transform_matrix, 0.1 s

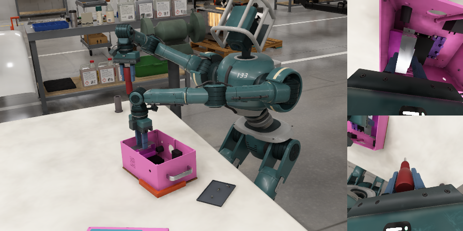R 420 -341 328, 1 2 -100, 50 -87 -1, 34. L 520 -128 112, 1 -1 -100, 8 100 -1, 36. Base. Camera 1348 1114 833, -58 -72 -38, -76 64 -5
right matrix: 0.869 0.495 0.013 0.420 0.495 -0.869 0.018 -0.341 0.021 -0.009 -1.000 0.328; gripper: 0.034
left matrix: -0.997 0.082 0.008 0.520 0.082 0.997 -0.008 -0.128 -0.008 -0.007 -1.000 0.112; gripper: 0.036
base: 0.000 0.000 0.000

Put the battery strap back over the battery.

right matrix: 0.869 0.495 0.014 0.419 0.495 -0.869 0.018 -0.341 0.021 -0.009 -1.000 0.329; gripper: 0.000
left matrix: -0.997 0.082 0.009 0.520 0.081 0.997 -0.008 -0.128 -0.009 -0.007 -1.000 0.107; gripper: 0.000
